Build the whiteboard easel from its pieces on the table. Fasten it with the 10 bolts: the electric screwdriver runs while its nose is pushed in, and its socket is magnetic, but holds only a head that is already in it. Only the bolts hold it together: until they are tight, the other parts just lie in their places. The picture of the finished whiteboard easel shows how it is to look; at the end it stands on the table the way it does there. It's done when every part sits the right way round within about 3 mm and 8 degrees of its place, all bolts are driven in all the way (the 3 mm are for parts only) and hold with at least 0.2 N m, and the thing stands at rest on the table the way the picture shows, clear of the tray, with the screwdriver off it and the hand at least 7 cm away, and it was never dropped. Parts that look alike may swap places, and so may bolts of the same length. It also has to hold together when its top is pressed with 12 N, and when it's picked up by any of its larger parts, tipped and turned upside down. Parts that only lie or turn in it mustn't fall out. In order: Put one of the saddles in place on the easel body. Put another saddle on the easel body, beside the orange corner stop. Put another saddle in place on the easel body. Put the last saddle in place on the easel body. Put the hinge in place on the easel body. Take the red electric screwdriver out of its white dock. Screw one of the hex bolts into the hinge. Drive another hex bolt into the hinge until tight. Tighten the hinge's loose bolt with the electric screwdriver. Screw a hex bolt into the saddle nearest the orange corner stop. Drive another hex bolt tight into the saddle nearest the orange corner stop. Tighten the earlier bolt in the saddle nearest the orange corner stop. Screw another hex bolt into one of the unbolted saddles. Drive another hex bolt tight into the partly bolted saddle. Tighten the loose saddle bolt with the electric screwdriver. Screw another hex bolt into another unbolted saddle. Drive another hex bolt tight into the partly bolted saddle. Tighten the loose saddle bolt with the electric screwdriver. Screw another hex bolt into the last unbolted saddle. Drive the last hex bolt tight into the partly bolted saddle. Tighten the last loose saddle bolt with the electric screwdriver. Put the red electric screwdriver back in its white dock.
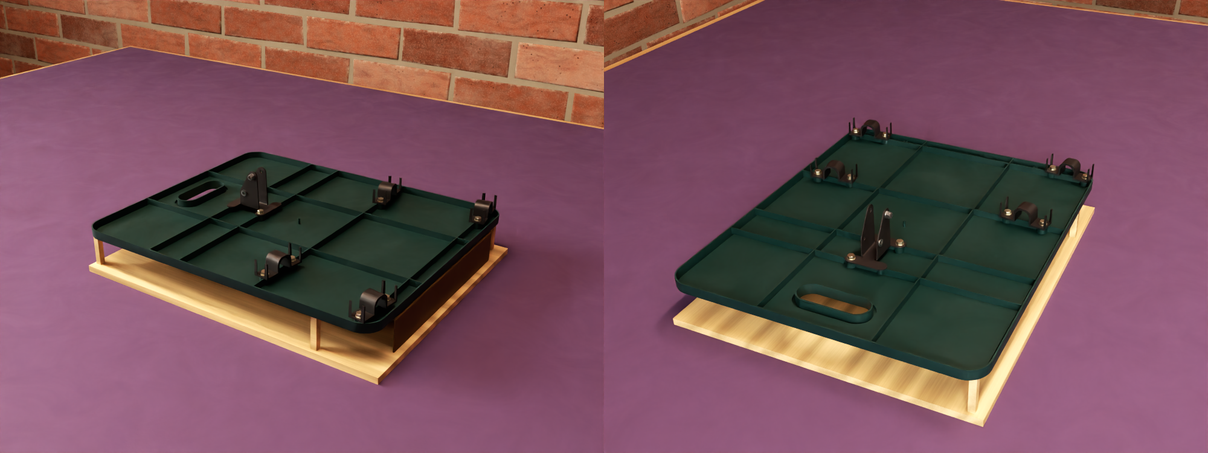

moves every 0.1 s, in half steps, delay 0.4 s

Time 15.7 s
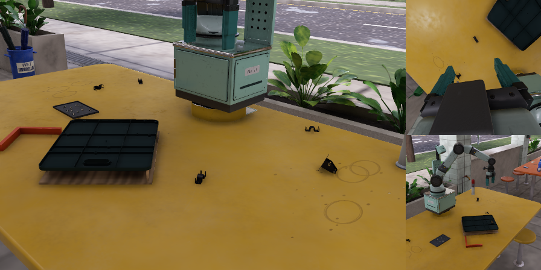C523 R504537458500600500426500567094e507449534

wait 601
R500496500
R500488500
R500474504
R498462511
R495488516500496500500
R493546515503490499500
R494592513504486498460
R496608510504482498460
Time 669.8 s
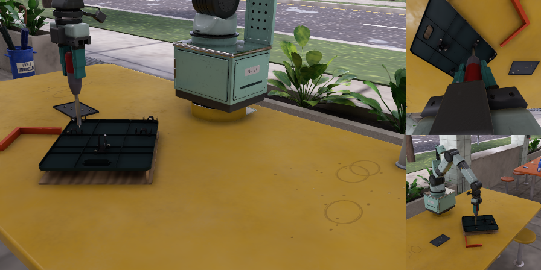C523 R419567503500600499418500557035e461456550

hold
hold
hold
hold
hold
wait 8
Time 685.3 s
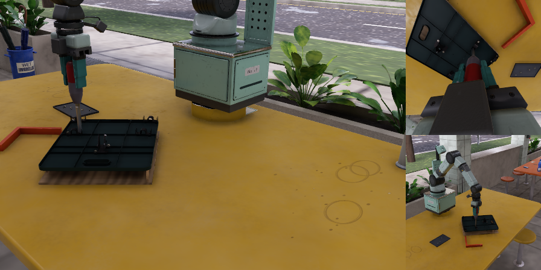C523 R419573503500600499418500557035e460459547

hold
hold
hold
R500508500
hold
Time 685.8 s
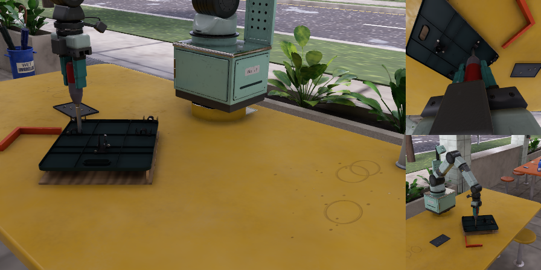C523 R419573503500600499418500557035e460459546

hold
hold
hold
R500504500
R500500500
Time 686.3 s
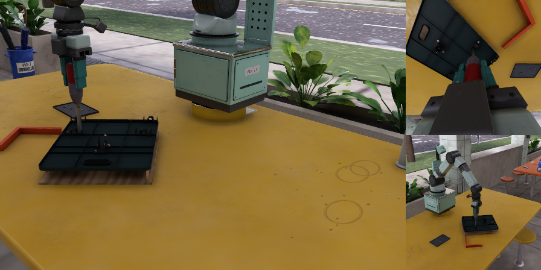C523 R419574503500600499417500556035e460459546

R500498500
R500498500
hold
hold
hold
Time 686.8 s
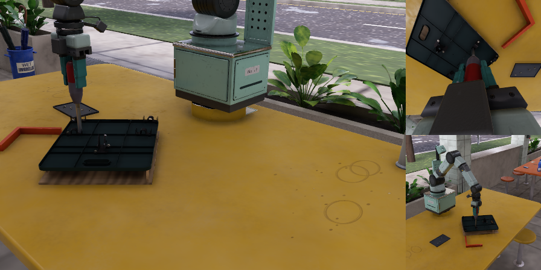C523 R419573503500600499418500557035e460459547

hold
Re508500491
hold
R500500500
hold
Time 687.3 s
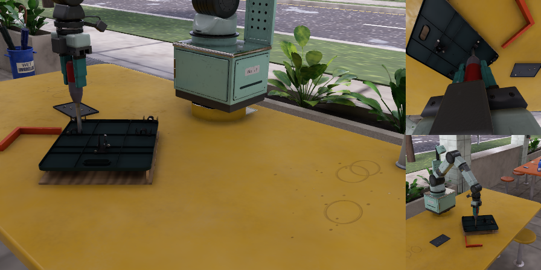C523 R419573503500600499418500557035e460459547

hold
hold
hold
R497500501498500499500
R493502503498500496500
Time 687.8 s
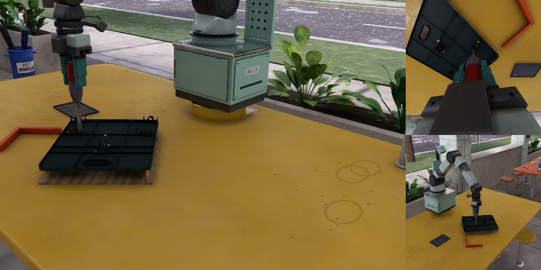C523 R419573503500600499418500557035e461459546

R487502506495500490500
R482504510491500485500
R478504512489500484500
R478506512489500484500
R475506513488500481500
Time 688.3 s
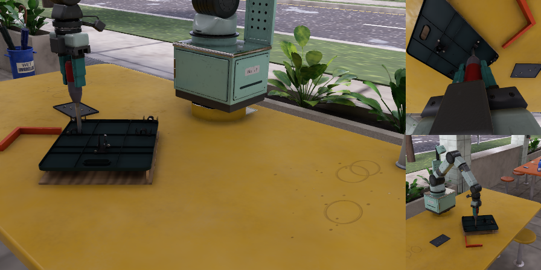C523 R418573503504600497418505557035e458460548

R475508513488500481500
R477508514490500482500
R478510512489500484500
R477510514489502484500
R477512514490500482500
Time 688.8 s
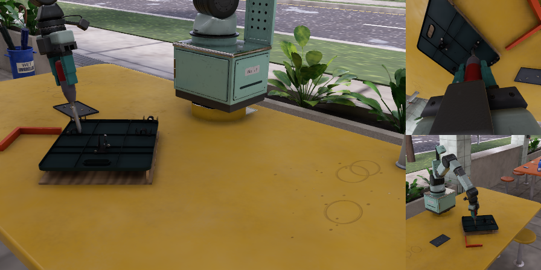C523 R411574507523596486421526555035e446466557

R479512511489500484500
R482510510491500488500
R490504505495500492500
R495500504
R499494502
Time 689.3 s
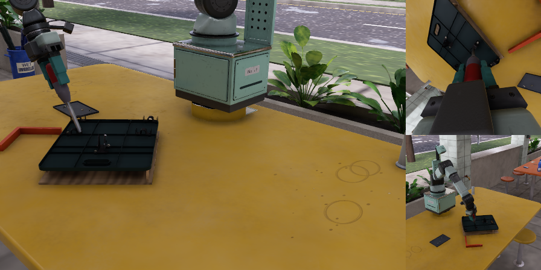C523 R406576511540589476428546551035e435476564

R498492499
R498490499
R500490500
R500492500
R500496500
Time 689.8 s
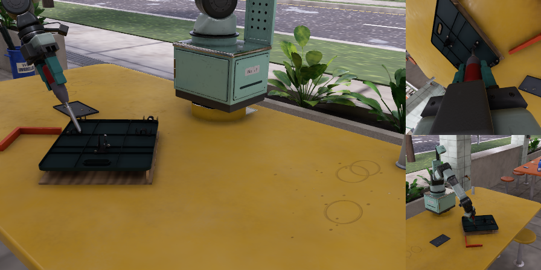C523 R404576511543587474429550550035e434479565

hold
hold
hold
hold
hold
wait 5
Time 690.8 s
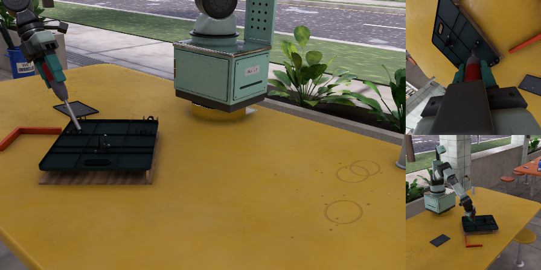C523 R404575511542587474429550550035e434478565

hold
R501492498502502501500
R504484498502502504500
R509476494508506510500
R515470488515510518500
R521466478524516529500
R524464468531520538500
R523472467529520537500
R519482469523518531500
R508494479517514522500
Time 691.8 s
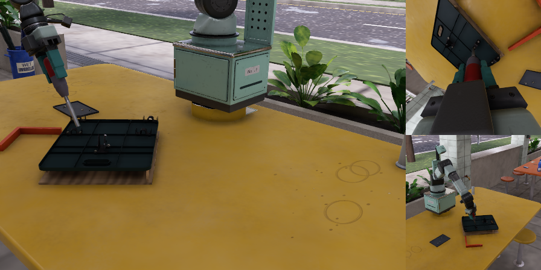C523 R407570509532593479428537558035e444467560

R503498483511508516500
R500504493506504509500
R499508494
R498510499
R499508502
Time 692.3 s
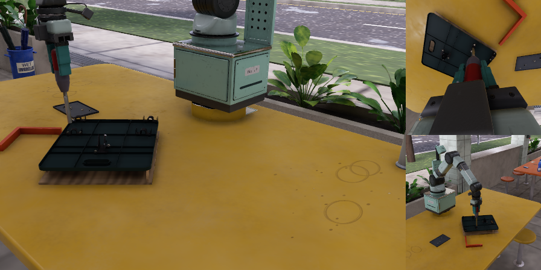C523 R411565502502600498433503574035e460459546

R499506502
hold
R500500500
R500498500499500502500
hold
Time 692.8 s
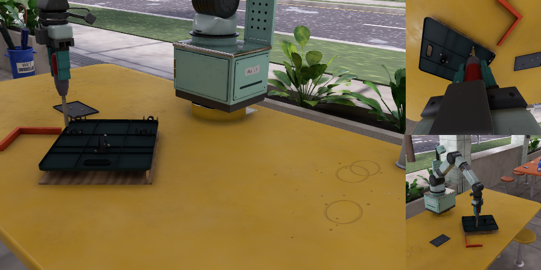C523 R411568501500600500434500575035e459460545

hold
R500498500
hold
hold
hold
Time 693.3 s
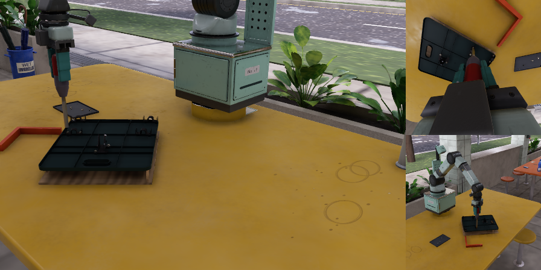C523 R411568501499600499434500575035e460460545

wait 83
R500502500
R502506501
R503510502
R502510501
R500508500
R498504499
R498502499
hold
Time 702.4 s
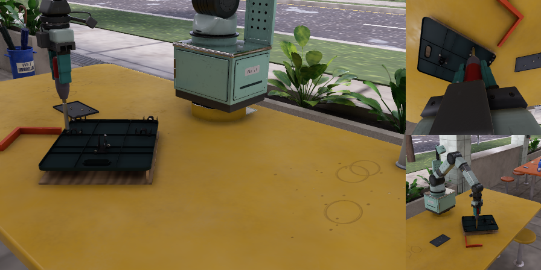C523 R411570501499600499434500575035e459461545

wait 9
R500500500
R500502500
R500504500
hold
R500504500
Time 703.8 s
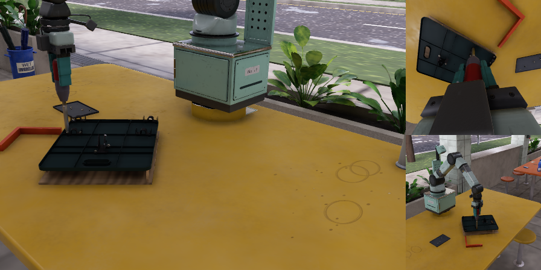C523 R411571501499600499434500575035e459462544

R500506500
R500508500
R500508500
hold
hold
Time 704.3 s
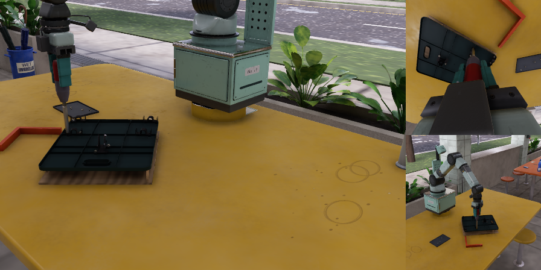C523 R411572501499600499434500575035e458462544

R500502500
R500498500
hold
hold
hold
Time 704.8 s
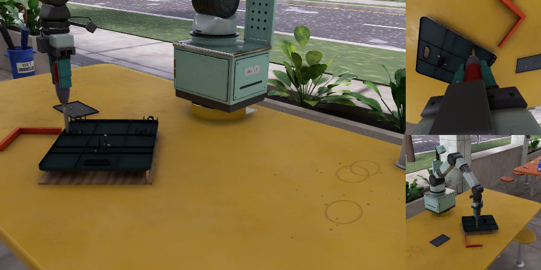C523 R411573501499600500434500575035e458462544

hold
hold
hold
hold
hold
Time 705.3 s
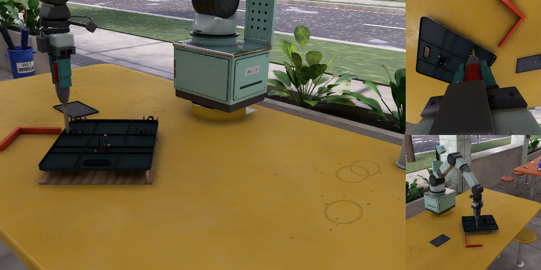C523 R411572501499600499434500575035e458462544

hold
hold
R500502500
R500504500
R500506500
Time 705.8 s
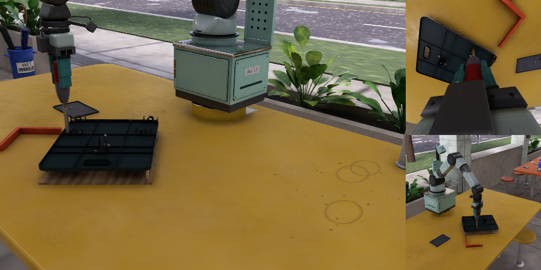C523 R411572501499600499434500575035e458462544

R500508500
hold
R500506500
hold
R500506500
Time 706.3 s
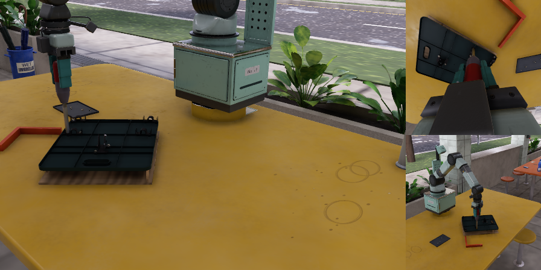C523 R411573501499600499434500575035e458462544

hold
R500506500
R500508500
hold
hold
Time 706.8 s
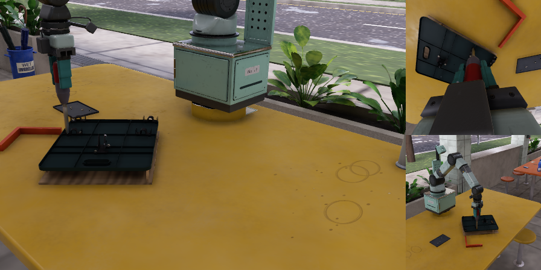C523 R411573501499600500434500575035e458462544

hold
hold
R500508500
hold
hold
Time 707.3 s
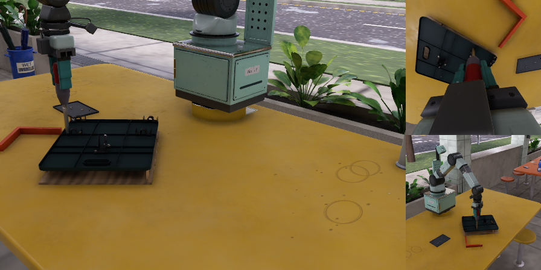C523 R411573501499600500434500575035e458463544

hold
hold
R500504500
R500500500
R500498500
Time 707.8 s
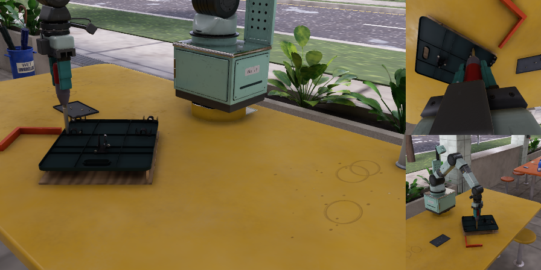C523 R411574501499600500434500575035e458463543

R500498500
hold
R500500500
hold
hold
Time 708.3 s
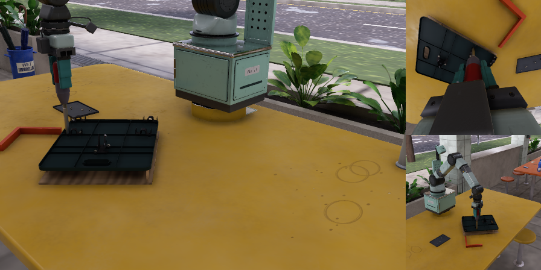C523 R411573501499600500434500575035e458462544

Re504500493
hold
hold
hold
hold
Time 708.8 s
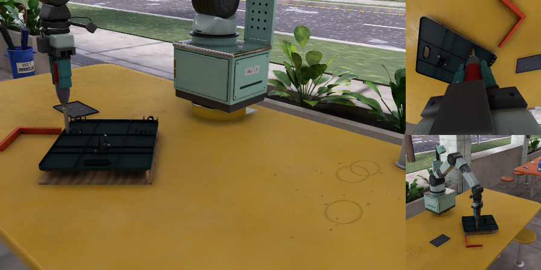C523 R411573501499600499434500575035e459462543

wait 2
R501502498502500501500
R503502495504500505500
R510502492506500509500
R516502486510500514500
R519504484514500516500
R519506484514500516500
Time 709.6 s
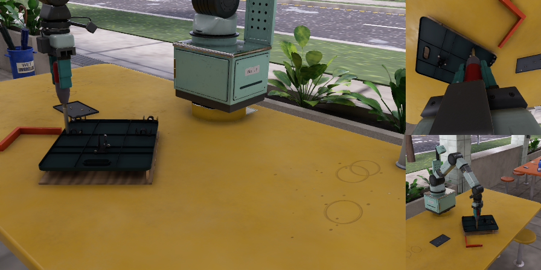C523 R411573501498600501434498575035e460462542

R519506484513500517500
R520508482515500518500
R520508482516500517500
R519510484514500516500
R519512484513500517500
